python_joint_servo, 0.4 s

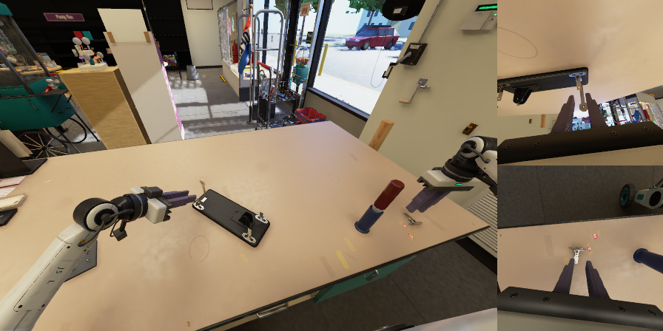R joints 16 69 1 57 -115 93 -18, 354 -696 66, 2 2 -100, 22 98 2, 28. L joints 27 32 -31 102 -125 56 165, 578 90 105, 55 -60 -59, 73 68 0, 28. Torso joints 346. Base. Head -14 40. Camera 153 -21 565, 75 -19 -64, -25 -97 0
right.servo_j([0.288, 1.212, 0.016, 1.000, -2.005, 1.631, -0.319])
right.gripper.move(0.028)
left.servo_j([0.474, 0.551, -0.533, 1.777, -2.181, 0.969, 2.873])
left.gripper.move(0.028)
torso.move(0.346)
base.move(0.000, 0.000, 0.000)
head.move(-0.250, 0.692)

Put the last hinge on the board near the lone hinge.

right.servo_j([0.259, 1.209, 0.060, 0.998, -2.039, 1.635, -0.348])
left.servo_j([0.471, 0.551, -0.534, 1.774, -2.182, 0.965, 2.869])
torso.move(0.349)
